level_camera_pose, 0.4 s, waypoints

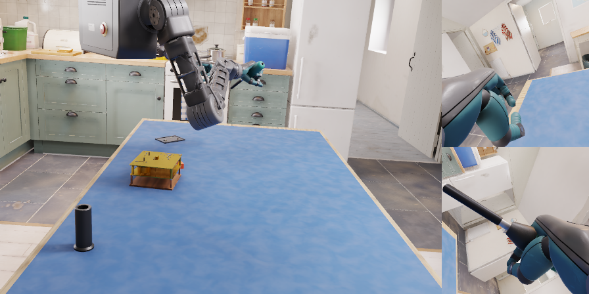R 183 259 1881, 78 58 23, 23 -61 76, 0, tips 14 33 123, 19 38 121, 6 42 77, -10 38 74. L -39 306 2134, 41 91 0, -80 36 -48, 4, tips 17 -33 106, 18 -61 108, 7 -43 74, -10 -40 66. Base. Camera 567, 2 28 96, 100 -6 0
R546565720578558523523439576000t500500500i500500500m500500500r500500500 L490576784541591500420536452004t500500500i500500500m500500500r500500500 B500500500

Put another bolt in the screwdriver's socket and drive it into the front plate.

R546564720578558523523439576000t516537481i505477483m500501495r500502492 L491576784541591501420536452004 B491489551
